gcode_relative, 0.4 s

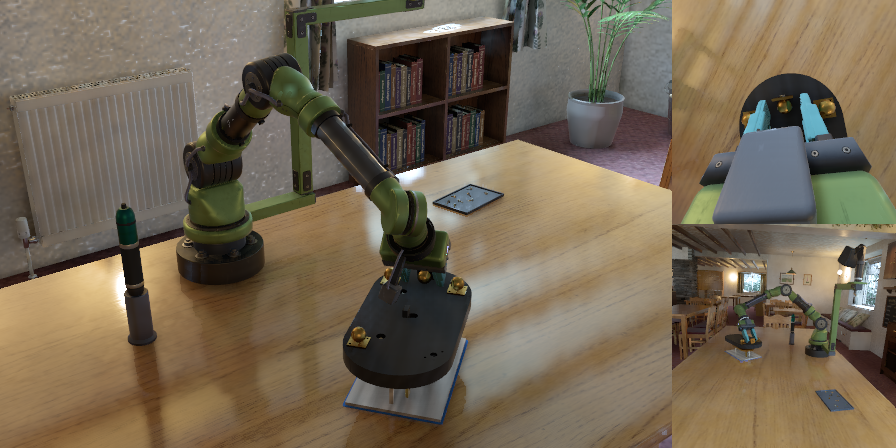R 437 137 121, -38 53 -76, 81 59 0, 45. Camera 1268 -612 718, -74 52 -42, 58 81 -2

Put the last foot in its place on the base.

G91 G1 X0.0 Y0.0 Z0.0 A0.0 B0.0 C0.0 S5.1
